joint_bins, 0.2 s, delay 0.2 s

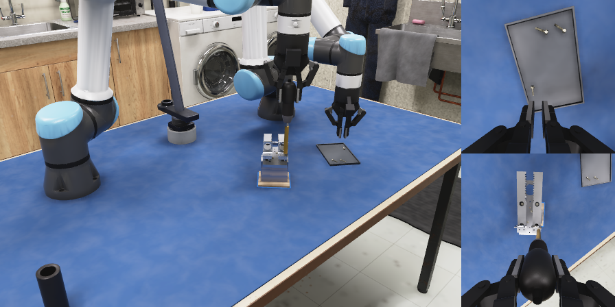R joints 32 13 86 98 88 -103, 468 10 274, -4 2 -100, 71 71 -1, 35. L joints -8 -3 139 136 90 124, 428 334 68, 0 0 -100, -75 -66 0, 10. Camera 1119 -760 592, -68 59 -44, 66 75 -1

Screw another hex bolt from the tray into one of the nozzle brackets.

128 128 128 128 128 128 0 128 128 128 128 128 128 30
